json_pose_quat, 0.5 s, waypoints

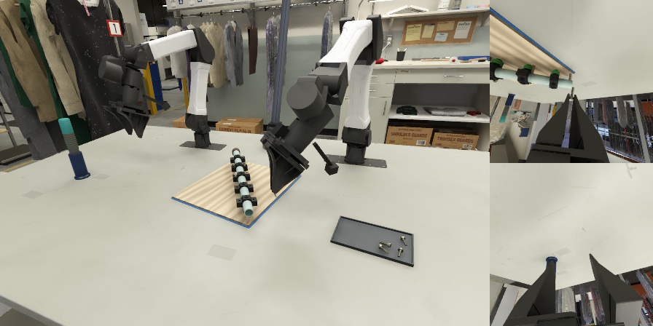R 312 -402 127, 40 -13 -91, 31 95 0, 61. L 472 134 89, 41 -57 -71, 84 53 6, 8. Camera 971 268 381, -84 -35 -41, -37 93 -4
{"right": {"position": [0.312, -0.402, 0.127], "rotation": [0.210, 0.151, 0.965, -0.032], "gripper": 0.061}, "left": {"position": [0.472, 0.134, 0.089], "rotation": [0.342, 0.456, 0.806, -0.159], "gripper": 0.008}}

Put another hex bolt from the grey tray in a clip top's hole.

{"right": {"position": [0.313, -0.402, 0.127], "rotation": [0.210, 0.150, 0.966, -0.032]}, "left": {"position": [0.419, 0.066, 0.091], "rotation": [0.426, 0.484, 0.707, -0.292], "gripper": 0.000}}
